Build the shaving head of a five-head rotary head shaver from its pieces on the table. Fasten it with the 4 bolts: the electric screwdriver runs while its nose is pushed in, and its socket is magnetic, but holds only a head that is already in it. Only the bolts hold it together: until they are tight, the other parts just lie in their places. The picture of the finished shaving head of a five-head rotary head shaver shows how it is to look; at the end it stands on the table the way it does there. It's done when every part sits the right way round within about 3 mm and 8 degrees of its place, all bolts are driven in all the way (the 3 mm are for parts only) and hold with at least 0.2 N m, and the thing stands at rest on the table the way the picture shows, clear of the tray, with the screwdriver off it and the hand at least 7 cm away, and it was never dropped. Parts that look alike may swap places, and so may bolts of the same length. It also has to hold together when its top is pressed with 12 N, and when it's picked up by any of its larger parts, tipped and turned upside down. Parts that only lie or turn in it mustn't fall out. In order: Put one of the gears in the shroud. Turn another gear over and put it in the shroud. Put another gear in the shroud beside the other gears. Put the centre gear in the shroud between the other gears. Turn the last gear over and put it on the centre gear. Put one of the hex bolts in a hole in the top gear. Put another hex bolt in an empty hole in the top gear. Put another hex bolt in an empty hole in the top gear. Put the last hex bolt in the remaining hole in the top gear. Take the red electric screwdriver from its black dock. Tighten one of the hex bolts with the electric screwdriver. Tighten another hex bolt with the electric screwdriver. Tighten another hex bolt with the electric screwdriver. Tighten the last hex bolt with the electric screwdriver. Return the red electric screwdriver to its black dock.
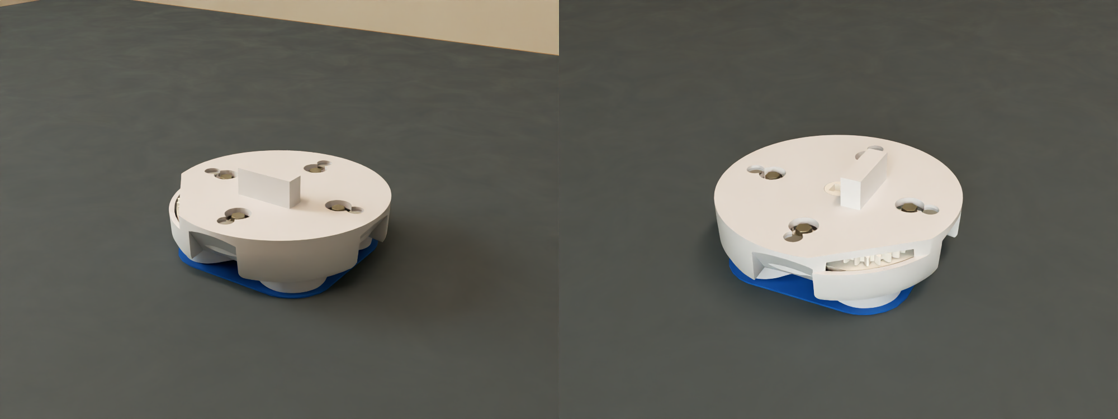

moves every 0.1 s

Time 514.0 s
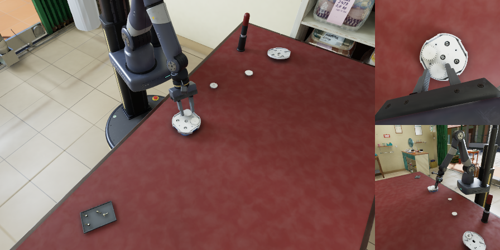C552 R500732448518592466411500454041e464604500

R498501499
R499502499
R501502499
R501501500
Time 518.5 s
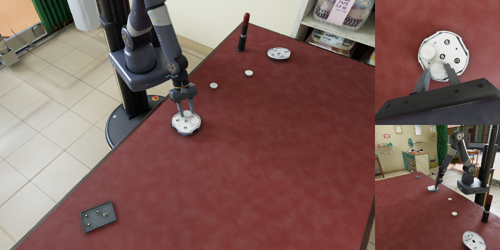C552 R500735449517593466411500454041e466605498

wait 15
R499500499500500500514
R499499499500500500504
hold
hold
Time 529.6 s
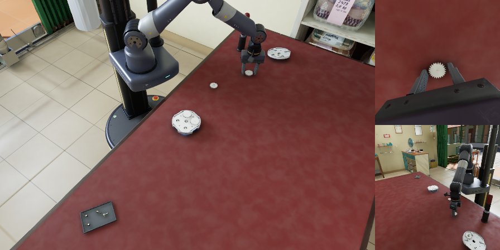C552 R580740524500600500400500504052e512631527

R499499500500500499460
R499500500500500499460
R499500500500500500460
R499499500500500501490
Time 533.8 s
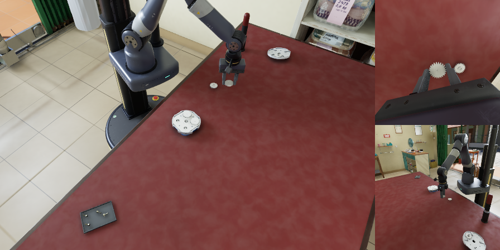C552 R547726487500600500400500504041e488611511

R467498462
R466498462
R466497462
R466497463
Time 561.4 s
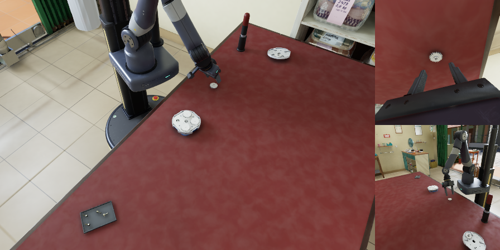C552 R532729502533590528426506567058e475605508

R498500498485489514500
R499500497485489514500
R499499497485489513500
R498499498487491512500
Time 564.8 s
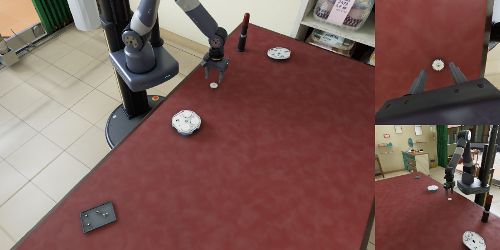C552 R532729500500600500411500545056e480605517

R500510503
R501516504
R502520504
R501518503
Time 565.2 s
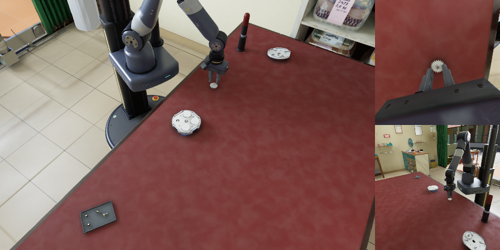C552 R533735501500600500411500545024e485608516

R500513502
R499507500
R499504500
hold
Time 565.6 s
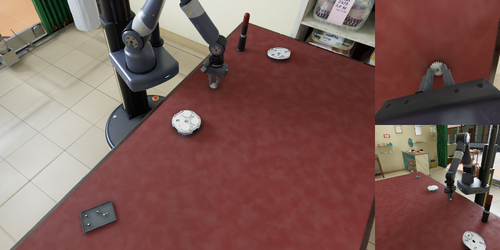C552 R533740502500600500411500545024e489610515

R499500500
R499499500500500500476
hold
hold
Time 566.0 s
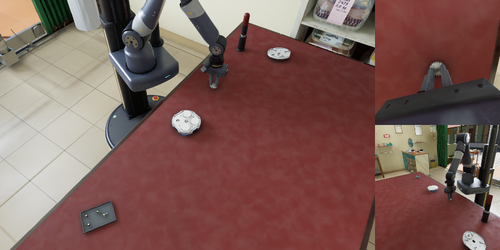C552 R533740502500600500411500545014e489610515

hold
hold
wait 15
R499497499
R499494499
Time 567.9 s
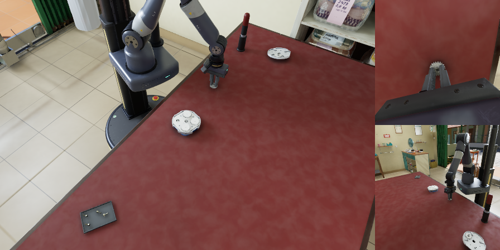C552 R533739502500600500411500545013e488610515

R499488499
R498482499
R496479495500502500500
R492479488501503500500
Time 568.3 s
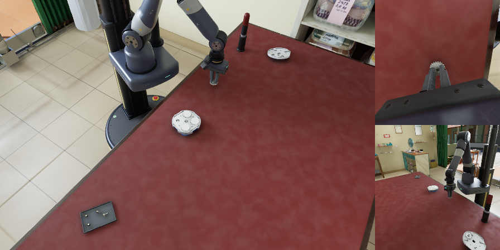C552 R532733501500600500411500546013e483607516

R487482478501504500500
R483486469500506500500
R479491463500508500500
R476495459500509501500
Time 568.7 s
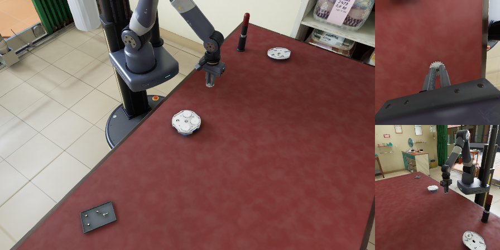C552 R526727488500600501416499554013e476604512

R475495456499509501500
R475495456499509500500
R476495457500509500500
R476495456500509501500
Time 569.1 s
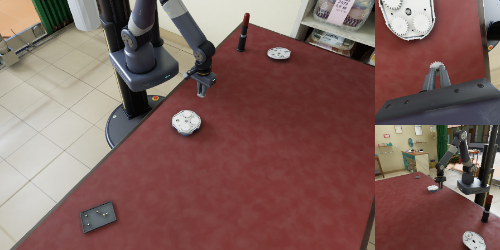C552 R515725469500600502424499565013e470604505

R475496455499510501500
R475496456499510500500
R477498459500509500500
R479500462500508500500
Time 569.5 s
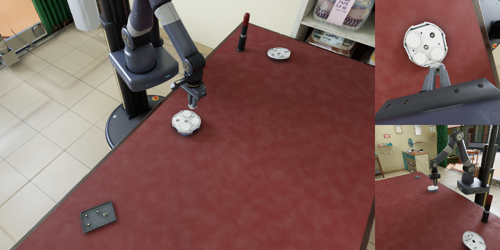C552 R504723450500600502435499576013e467606497

R483504470499506501500
R487508479499504501500
R493511488500503500500
R497513495
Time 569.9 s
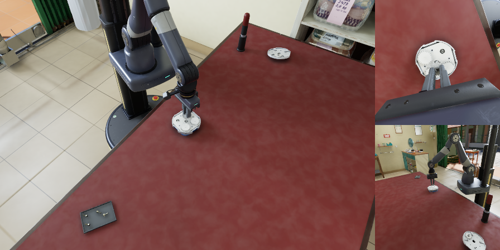C552 R499726440500600502440498580013e466609490

R499511499
R499506501
R499502501
hold
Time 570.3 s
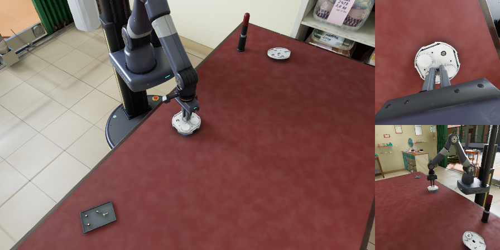C552 R499730440500600502441498581013e467610488

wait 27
R500500500
R500501500500501500500
R499503500499503500500
R498504501499503500500
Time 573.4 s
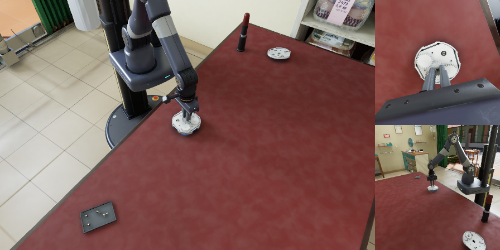C552 R499731440500600501442499582013e467610488

R499505501
R499505500
R499505500
R499505500
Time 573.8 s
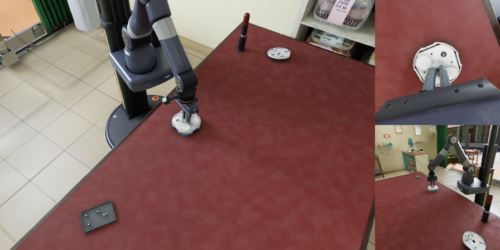C552 R499733440500600501443499582013e468611486

R499504500
R499499500
hold
hold
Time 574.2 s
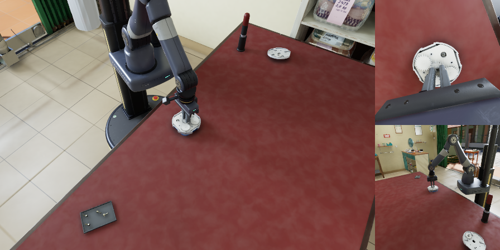C552 R498733440500600501443499582013e468611486

hold
hold
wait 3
R499500499
R499501499
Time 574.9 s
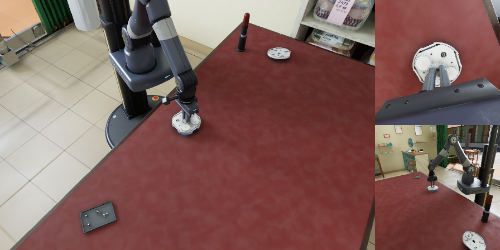C552 R498733440500600502443499582013e468611486

R500501499
R500501500
hold
R499501501
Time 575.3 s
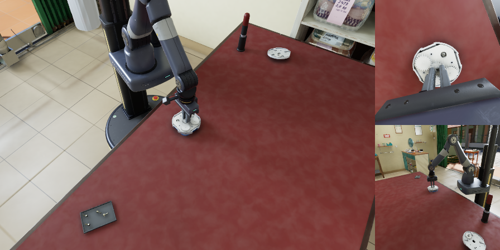C552 R499733440499600501443499582013e468611486

hold
R498501500501502500500
R497501500501504500500
R497501500500505500500
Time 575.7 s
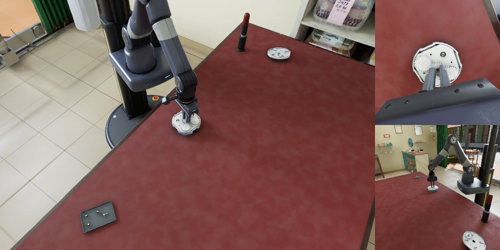C552 R498733440500600502446499584013e468611486

R498501500500505501500
R498500500500504501500
R498501500
R498501500500499500500
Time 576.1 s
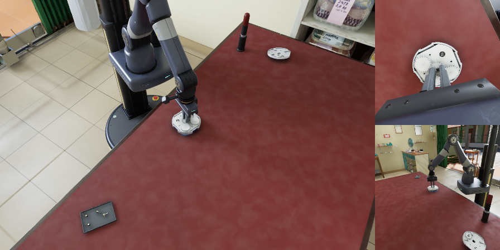C552 R499733440500600502450499587013e468611486

R498501500500496500500
R498501500500494501500
R498501500500494501500
R498501500500494500500
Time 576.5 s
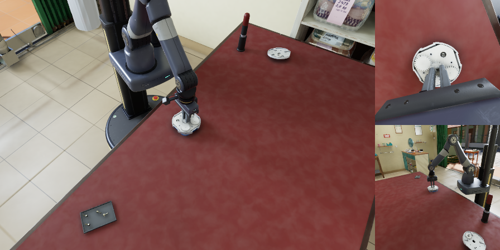C552 R498733440500600502443499582013e468611486

R498501500500494500500
R498501500500494501500
R498501500500495501500
R498500500500499500500
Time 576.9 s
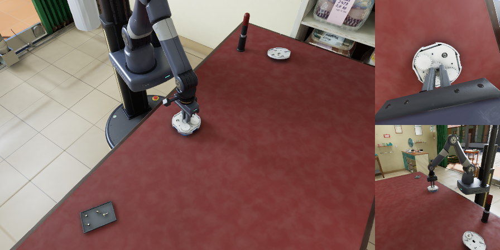C552 R498734440500600502438498578013e468611486

R498500500500503500500
R498501500500505500500
R499501500500506501500
hold
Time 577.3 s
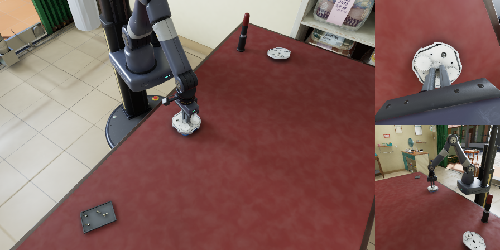C552 R498734440499600502443498582013e468612486

hold
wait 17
R499499500499499500500
hold
R499499500500499500500
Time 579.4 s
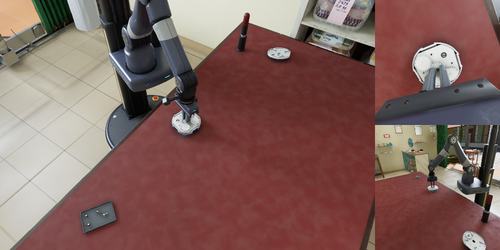C552 R498734440499600501443499582013e468612486

hold
R499499500500500500514
R499499500500500500507
hold
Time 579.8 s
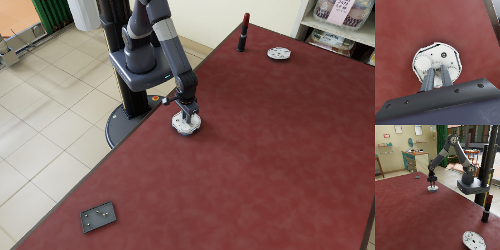C552 R498734440499600502442498582020e468612486

hold
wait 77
R499497500
R499493500
R499484500
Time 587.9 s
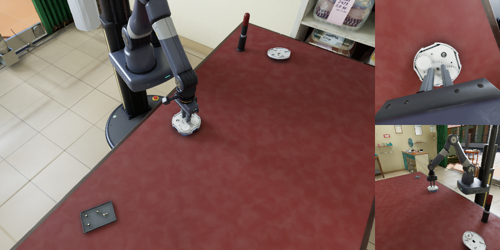C552 R498732440499600502442498582020e468611487

R499476500
R500476500
R500482500
R500490500
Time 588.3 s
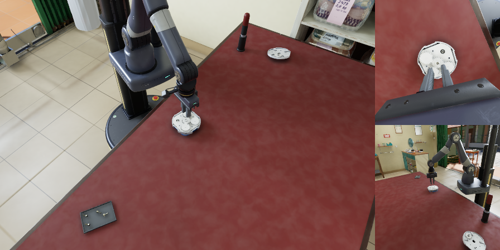C552 R498723440500600501442499582020e465607491

hold
R499500501
hold
hold
B499503500
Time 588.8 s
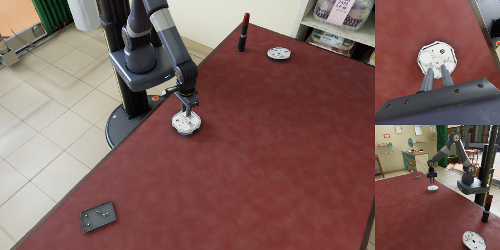C552 R498723440499600502442498582020e465607492

B496510500
B491519500
B487528500
B483537500
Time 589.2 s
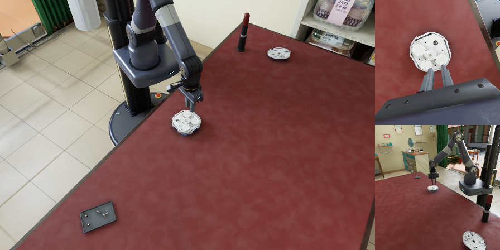C552 R504723449500600502442498582020e469607499

B480544500
R500499501 B477550500
B475555500
B474558500
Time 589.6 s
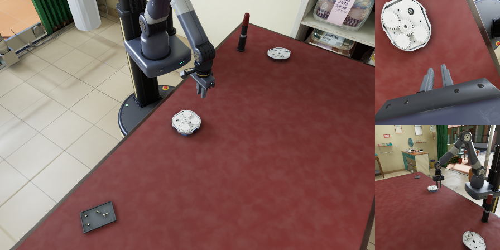C552 R517722470499600502442498582020e482607519

B473561500
B472561500
B473559500
B474557500
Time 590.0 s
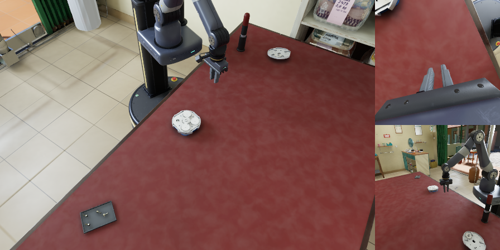C552 R533722494499600502442498582020e498607543

B477551500
B479546500
B482540500
B486532500
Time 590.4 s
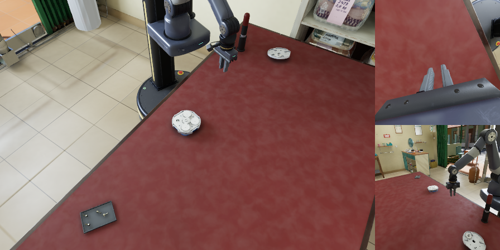C552 R545722512499600502442498582020e510607562

B490523500
B494514500
hold
hold
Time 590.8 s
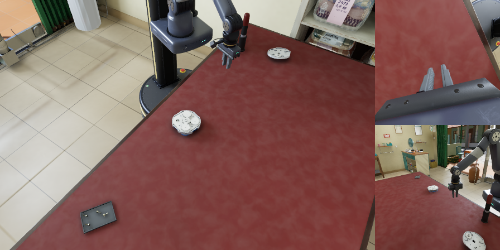C552 R548722517499600502442498582020e514607569

hold
hold
hold
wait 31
R499499500500500500514
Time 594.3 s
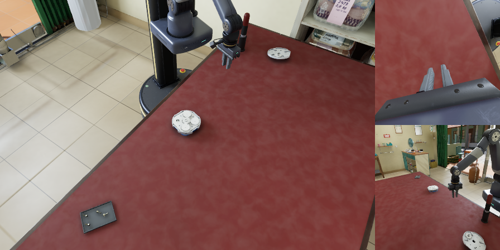C552 R548722517499600502442498582020e514607568

R502500502
R506500504499501500500
R513500509499503499500
R521499514498505498500
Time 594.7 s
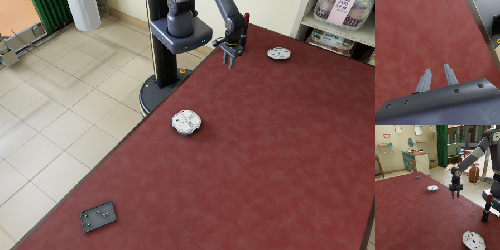C552 R552723519500600501445500583034e515607569

R530500519497507498500
R537500522497508498500
R540500524497509498500
R541500525497509497500
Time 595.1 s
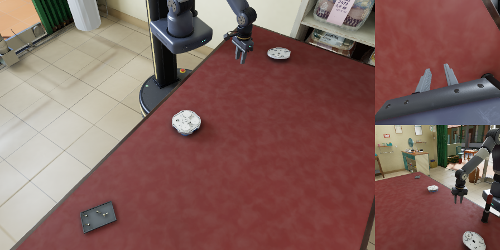C552 R569723529502600495456505590034e521607574

R541500525497509497500
R540499525497509498500
R540499526497509498500
R541500525497509497500
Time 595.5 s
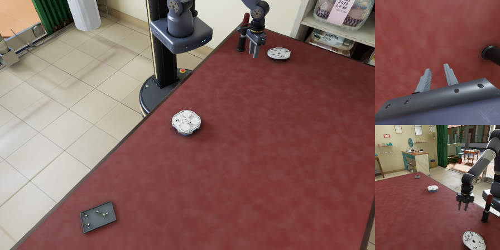C552 R587723540504599490469511594034e530609580

R540500524497509497500
R540500526497509497500
R540500525497509497500
R540500525497509498500
